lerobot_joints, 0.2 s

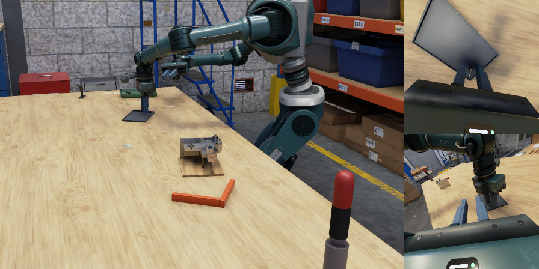R joints 40 32 -55 89 125 -43 107, 481 15 900, 9 98 -16, 99 -10 -10, 20. L joints 80 21 -103 67 -92 71 77, 548 127 780, 0 0 -100, 49 -87 0, 23. Torso joints 367. Base. Camera -35 1868 1267, 18 -93 -31, -98 -20 1
{"right_j1.pos": 39.9, "right_j2.pos": 32.5, "right_j3.pos": -55.0, "right_j4.pos": 88.8, "right_j5.pos": 124.7, "right_j6.pos": -43.3, "right_j7.pos": 107.4, "right_grip.pos": 18, "left_j1.pos": 80.2, "left_j2.pos": 21.0, "left_j3.pos": -103.4, "left_j4.pos": 67.1, "left_j5.pos": -92.2, "left_j6.pos": 70.9, "left_j7.pos": 77.3, "left_grip.pos": 21, "t1.pos": 366.9, "forward.pos": 0.0, "left.pos": 0.0, "turn_left.pos": 0.0}

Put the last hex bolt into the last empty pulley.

{"right_j1.pos": 39.8, "right_j2.pos": 32.5, "right_j3.pos": -55.0, "right_j4.pos": 88.8, "right_j5.pos": 124.7, "right_j6.pos": -43.3, "right_j7.pos": 107.4, "right_grip.pos": 18, "left_j1.pos": 80.0, "left_j2.pos": 21.0, "left_j3.pos": -103.5, "left_j4.pos": 67.0, "left_j5.pos": -92.4, "left_j6.pos": 70.7, "left_j7.pos": 77.3, "left_grip.pos": 21, "t1.pos": 366.9, "forward.pos": 0.0, "left.pos": 0.0, "turn_left.pos": 0.0}
